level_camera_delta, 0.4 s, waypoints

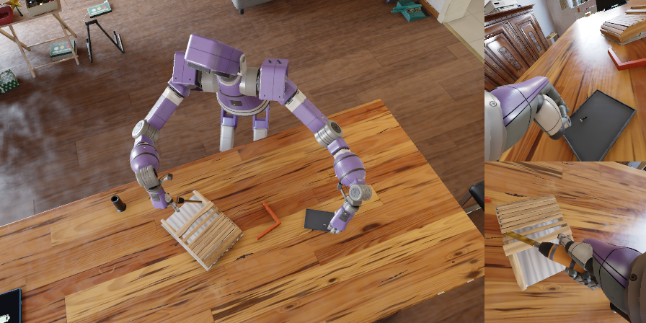R -417 1477 764, 17 83 54, -6 55 -83, 0, tips 66 96 78, 21 32 75, 5 28 62, -11 27 53. L 273 1591 660, -18 98 11, 52 0 85, 0, tips 20 -43 94, 16 -58 127, 6 -43 74, -10 -40 66. Base. Camera 2397, -6 84 53, 100 7 0

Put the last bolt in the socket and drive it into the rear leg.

R500500499500499500500t497500502i500500495m501502497r500502498 L500500500500501500569t495554530i499453497m500500500r500500500 B500500500
